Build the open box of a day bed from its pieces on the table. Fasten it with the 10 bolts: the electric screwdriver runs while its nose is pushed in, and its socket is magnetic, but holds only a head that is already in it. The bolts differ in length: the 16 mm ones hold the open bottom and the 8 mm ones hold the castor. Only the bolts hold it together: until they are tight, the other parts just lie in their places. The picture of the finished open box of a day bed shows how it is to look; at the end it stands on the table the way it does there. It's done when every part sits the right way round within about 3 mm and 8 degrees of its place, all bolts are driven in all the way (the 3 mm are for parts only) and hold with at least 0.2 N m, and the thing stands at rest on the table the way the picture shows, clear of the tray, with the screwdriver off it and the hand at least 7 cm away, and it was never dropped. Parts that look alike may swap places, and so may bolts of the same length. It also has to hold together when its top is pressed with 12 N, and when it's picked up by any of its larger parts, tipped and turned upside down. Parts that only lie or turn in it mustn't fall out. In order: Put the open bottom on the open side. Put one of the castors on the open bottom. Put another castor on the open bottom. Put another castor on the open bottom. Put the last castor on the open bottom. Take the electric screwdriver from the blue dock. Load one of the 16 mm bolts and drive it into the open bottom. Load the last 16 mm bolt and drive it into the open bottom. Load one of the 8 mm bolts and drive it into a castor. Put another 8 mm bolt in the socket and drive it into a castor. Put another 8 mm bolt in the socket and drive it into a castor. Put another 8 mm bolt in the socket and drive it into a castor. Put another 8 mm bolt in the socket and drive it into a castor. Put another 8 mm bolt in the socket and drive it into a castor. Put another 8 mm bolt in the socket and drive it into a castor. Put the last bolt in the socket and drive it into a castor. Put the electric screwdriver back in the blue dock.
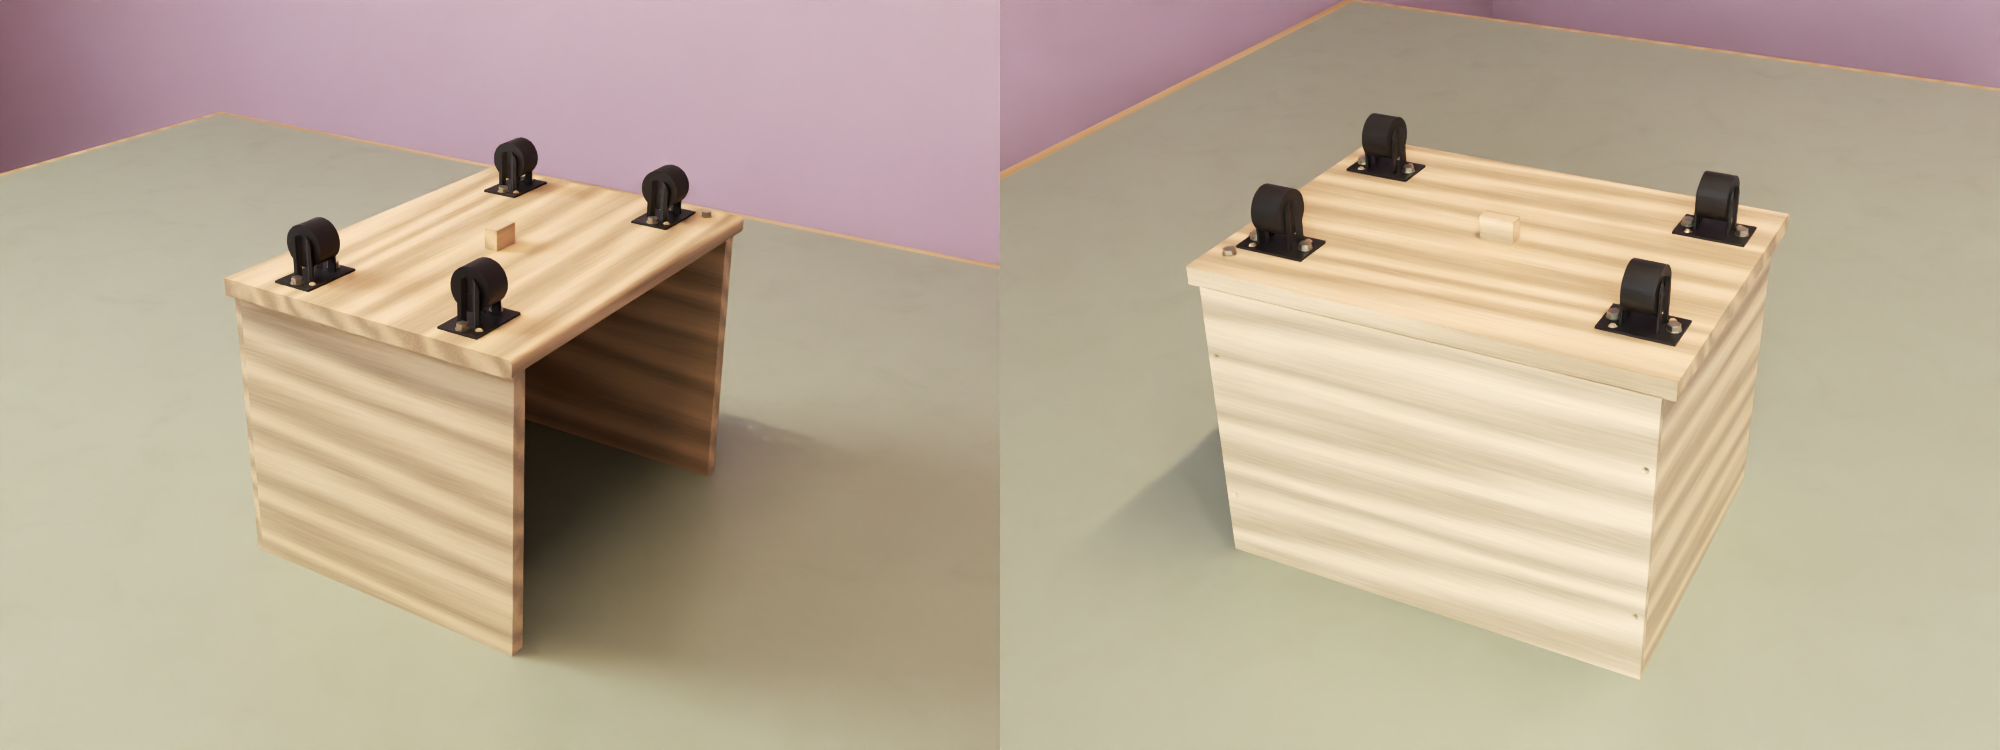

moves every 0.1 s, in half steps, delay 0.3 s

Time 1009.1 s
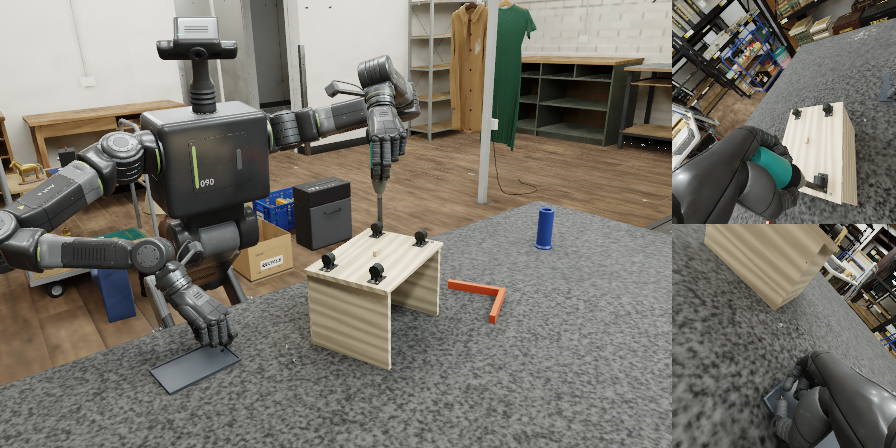C521 R430650472500600506591503459004t518533607i518561608m506543574r490540566l479539560e332592481 L523581521500600497492503600029t515477624i524433625m506432625r490457556l478459551e543553611

L500508502
Lt503474492
hold
hold
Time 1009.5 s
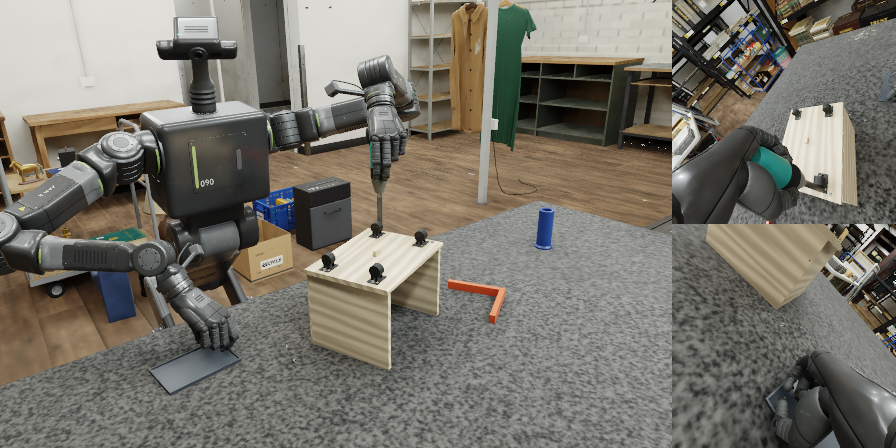C521 R431651471500600506592503460004t518533607i518561608m506543574r490540566l479539560e332593481 L523581521500600497492503600029t515477624i524433625m506432625r490457556l478459551e543553611

hold
hold
Ri499500500
hold
